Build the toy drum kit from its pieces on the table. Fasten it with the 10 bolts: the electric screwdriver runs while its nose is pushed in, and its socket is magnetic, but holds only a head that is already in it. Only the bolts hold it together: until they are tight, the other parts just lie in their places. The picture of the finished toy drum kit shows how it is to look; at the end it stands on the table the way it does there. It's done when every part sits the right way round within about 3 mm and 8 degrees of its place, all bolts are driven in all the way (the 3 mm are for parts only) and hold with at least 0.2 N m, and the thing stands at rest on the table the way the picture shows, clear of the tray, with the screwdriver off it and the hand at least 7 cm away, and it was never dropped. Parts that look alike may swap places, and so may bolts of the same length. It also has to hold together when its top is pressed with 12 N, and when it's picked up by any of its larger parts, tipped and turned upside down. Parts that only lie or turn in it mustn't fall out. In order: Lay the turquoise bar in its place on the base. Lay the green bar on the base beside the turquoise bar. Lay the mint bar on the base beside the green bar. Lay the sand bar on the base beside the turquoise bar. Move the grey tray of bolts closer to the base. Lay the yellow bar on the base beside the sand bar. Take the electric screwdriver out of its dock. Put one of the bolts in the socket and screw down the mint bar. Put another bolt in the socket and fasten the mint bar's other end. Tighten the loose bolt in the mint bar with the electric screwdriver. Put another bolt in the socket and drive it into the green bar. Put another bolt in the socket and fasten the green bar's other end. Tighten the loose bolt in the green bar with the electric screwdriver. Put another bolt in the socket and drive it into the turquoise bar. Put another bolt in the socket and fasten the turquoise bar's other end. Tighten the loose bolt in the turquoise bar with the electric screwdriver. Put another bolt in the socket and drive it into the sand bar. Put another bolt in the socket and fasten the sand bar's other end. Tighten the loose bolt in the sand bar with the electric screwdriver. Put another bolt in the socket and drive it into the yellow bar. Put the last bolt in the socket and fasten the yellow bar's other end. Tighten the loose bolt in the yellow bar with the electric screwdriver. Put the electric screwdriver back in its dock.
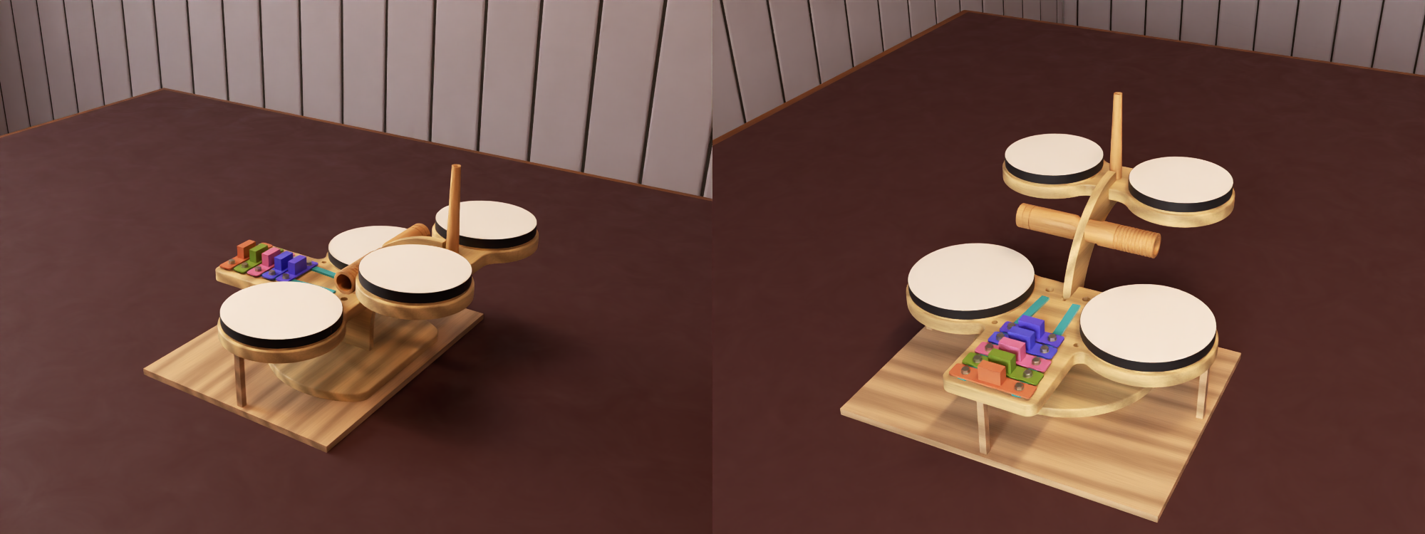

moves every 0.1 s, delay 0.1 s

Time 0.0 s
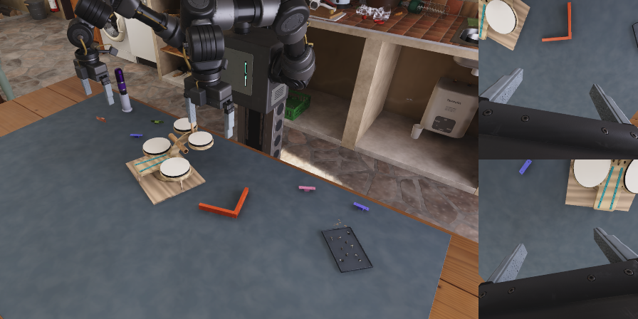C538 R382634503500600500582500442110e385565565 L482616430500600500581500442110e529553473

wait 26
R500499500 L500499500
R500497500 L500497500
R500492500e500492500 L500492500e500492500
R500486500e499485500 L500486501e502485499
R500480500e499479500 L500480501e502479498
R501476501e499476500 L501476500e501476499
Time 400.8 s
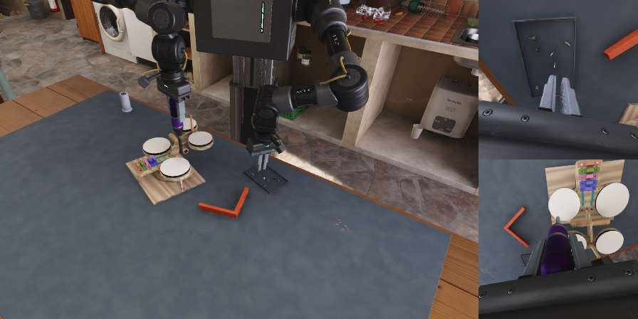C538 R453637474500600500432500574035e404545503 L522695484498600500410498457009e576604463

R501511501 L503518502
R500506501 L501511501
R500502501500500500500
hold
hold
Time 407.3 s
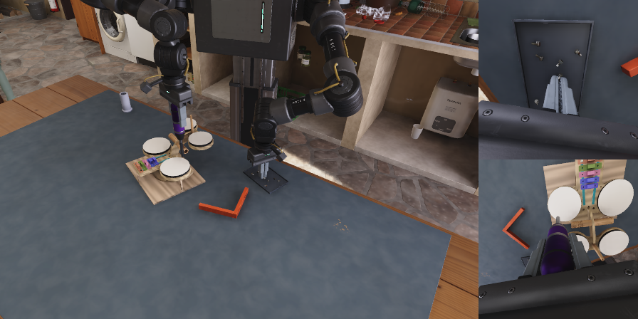C538 R453640475500600500433500574035e404548502 L522704484500600500410500455003e575609465

L498482499500502502500
L492479498501509505500
L484482497502517509500e510486496
L475487495503526515500
L469491494502533519500
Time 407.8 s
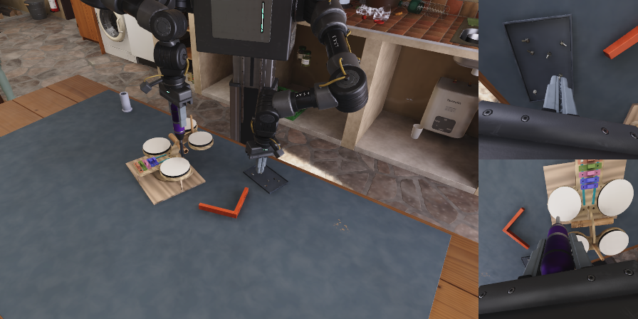C538 R453640475500600500433500574035e404548502 L518696483492600502405493470002e577605464

L466492493500536522500
L466491493497535524500
L465490492495534525500
L465490492493534525500e511503503
L465490492490532526500
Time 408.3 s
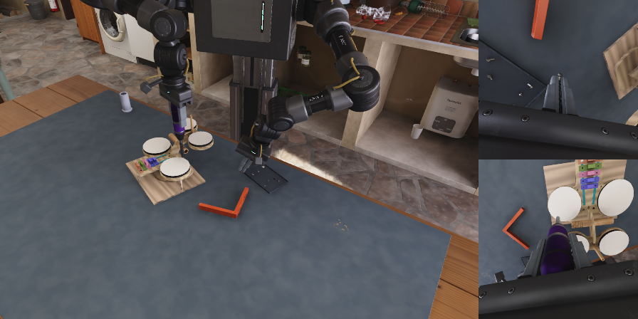C538 R453640475500600500433500574035e404548502 L499691479457589516418454535002e586605465

L465490493488531527500
L466490494486529528500
L466489494484528528500
L466489493482526529500
L467489493480524529500
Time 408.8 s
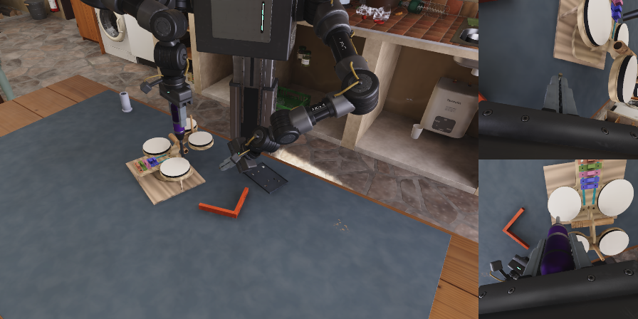C538 R453640475500600500433500574035e404548502 L482686475430567525473443578002e586609467

L467490493479522530500
L467490492478519530500e483514504
L468490492477517531500
L469490493476514530500
L471492496480510525500
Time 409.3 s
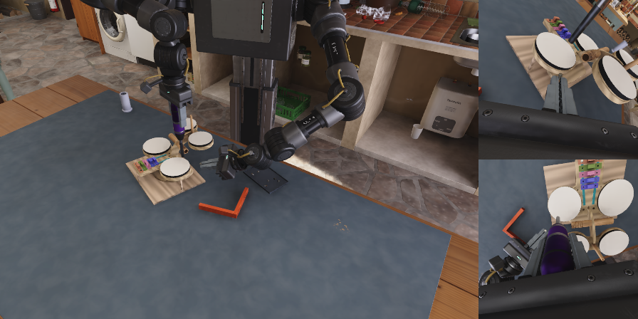C538 R453640474500600500433500574035e404548502 L465680471412536531525478594002e577617470

L474495499484507519500
L477498502490504512500
L479500504494502507500
L481502506
L484503506
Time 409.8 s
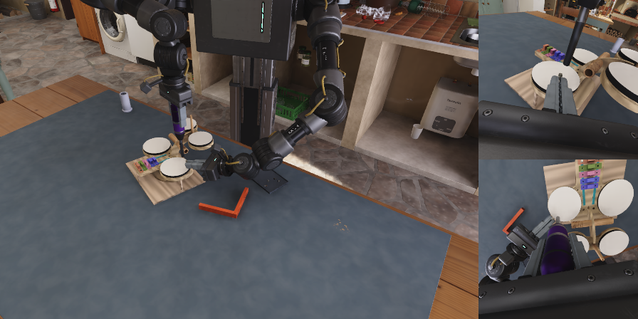C538 R453640474500600500433500574035e404548502 L454679472408523533534500594002e566623473

L490502504
hold
hold
hold
hold
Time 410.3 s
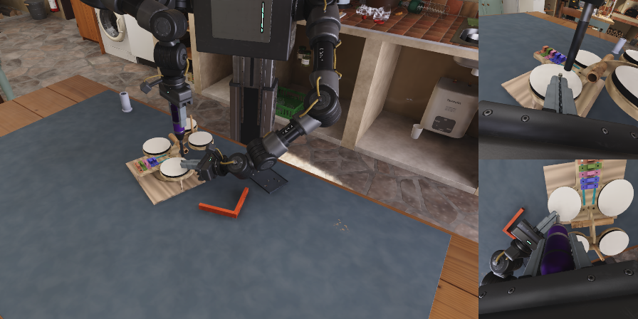C538 R453640475500600500433500574035e404548502 L451680473408523533534500594002e564624473

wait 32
R500500500
R498502498
R497504497
R497504497
R498503498
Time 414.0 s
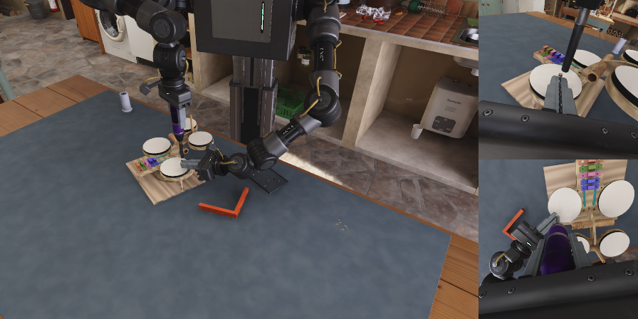C538 R452642474500600500433500574035e403549502 L451680473408523533534500594002e564624473

R499502499
R500502500
hold
R500501500500497500500
R500500500500487500500e502496500
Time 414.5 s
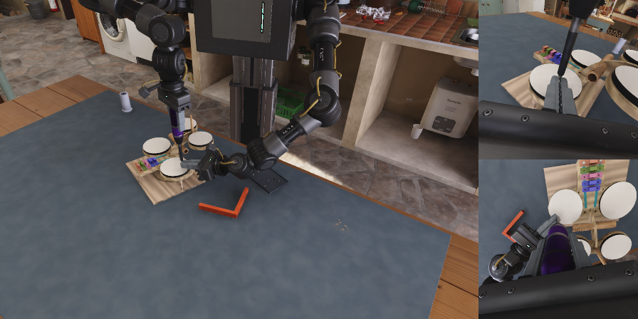C538 R452643473500600500433500574035e403550502 L451680473408523533534500594002e564624473

R500500501500479500500
R500499501500475500500
R500499501500474500500
R500499500500474500500
R500499500500474500500
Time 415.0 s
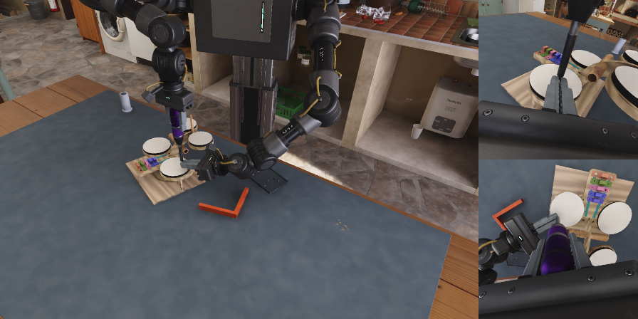C538 R452644473500600500410500544035e404548502 L451680473408523533534500594002e564624473

R500499500500474500500e503493501
R500499501500474500500
R500498501500474500500
R500498500499474500500
R500499500500474500500
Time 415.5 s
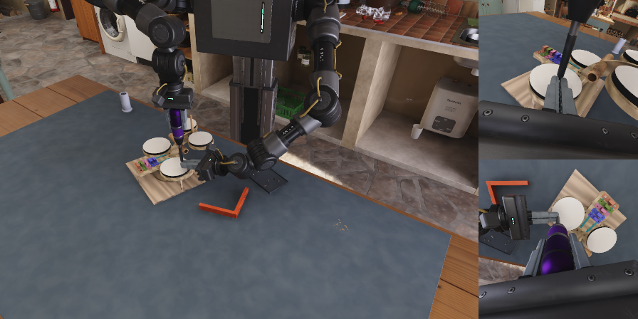C538 R452644473500600500400500504035e405546502 L451680473408523533534500594002e564624473

R500499500500474500500
R500499500500474500500
R500499501500474500500e503493501
R500499501500474500500
R500499500500478500500
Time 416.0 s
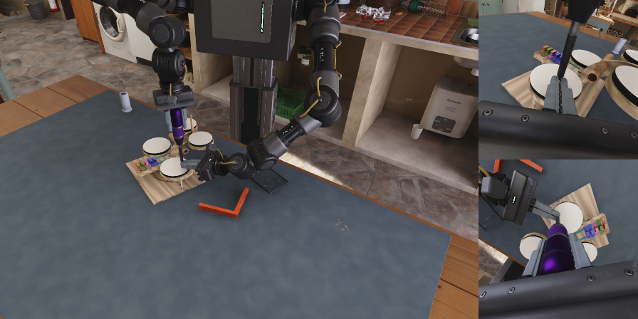C538 R451644473500600500411500455035e407543502 L451680473408523533534500594002e564624473

R500498500500488500500
hold
hold
R500499501500500499500
hold
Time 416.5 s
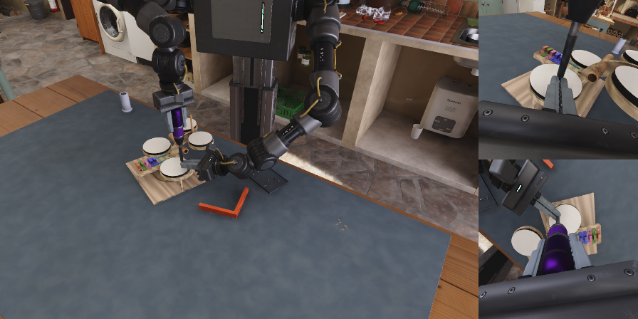C538 R451644473500600500419500442035e407543502 L451680473408523533534500594002e564624473

hold
hold
hold
hold
hold
L500499500
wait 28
L500500501500500500514
L500500501500500500508
hold
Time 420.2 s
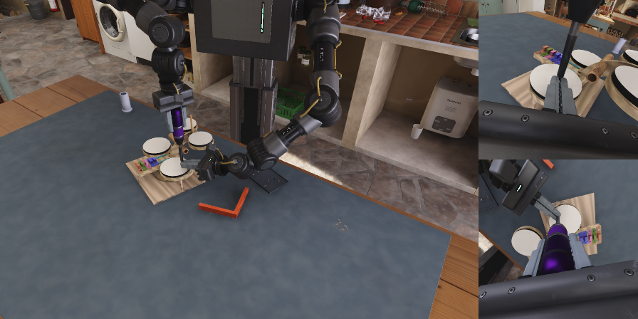C538 R451644473500600500419500442035e407543503 L451680473409523533534500594006e564624473

hold
R500497500
R500492500
R498487501
R492489503
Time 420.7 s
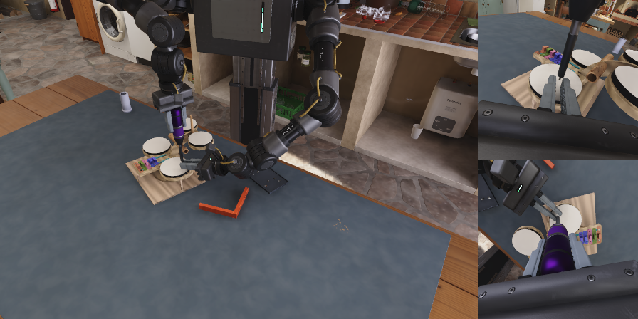C538 R451643473501600500419501442035e406543503 L451680473409523533534500594010e564624473

R483494505 L500500500
R472498508 L500501500
R464500510e473496515 L499503500
R461501511 L500504501
R461500511 L500504501
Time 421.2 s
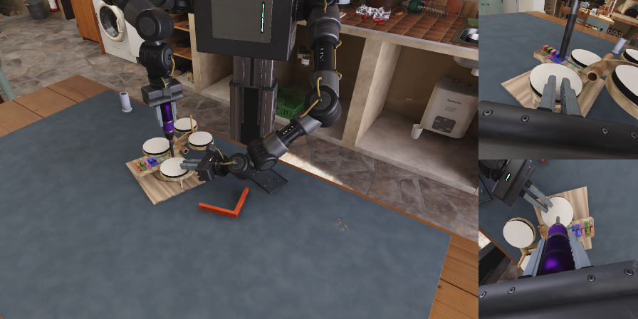C538 R439641476501600500419501442035e395540510 L451681473409523533534500594010e563624474

R462501510 L501504501
R464502509 L500503500
R468505509500500501500 L500503500
R472506508 L500503501
R476508507e479514513 L501502501
